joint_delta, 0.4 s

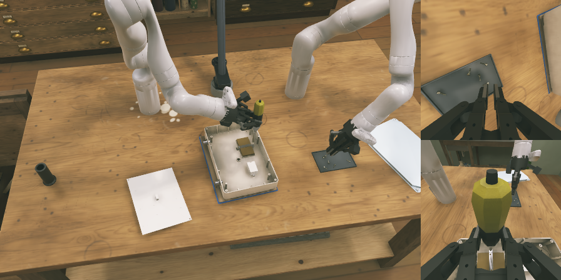R joints 7 35 -21 127 -94 43 -21, 344 58 184, -7 85 -52, 100 9 1, 33. L joints -36 40 -21 111 -17 41 51, 442 352 69, -1 -43 -90, -32 -85 41, 10. Camera 1148 -214 1131, -61 8 -79, 14 99 0

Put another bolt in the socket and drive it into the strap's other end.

R499499500500500501500491 L592461598503512489324501
